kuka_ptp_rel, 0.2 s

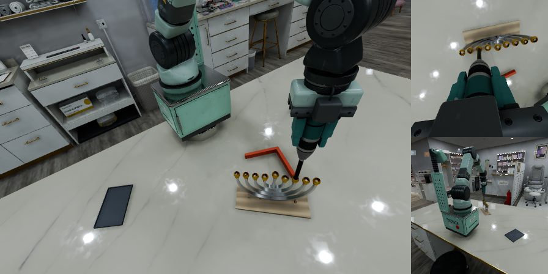R joints -12 31 -6 98 4 51 47, 491 35 1036, 1 0 -100, -68 -73 0, 37. Camera 637 -253 1330, -67 29 -68, 51 84 -15

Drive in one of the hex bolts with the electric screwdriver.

PTP_REL {A1 0.04, A2 -0.02, A3 -0.01, A4 -0.28, A5 -0.01, A6 0.29, A7 -0.02}
GRIP(20.9)
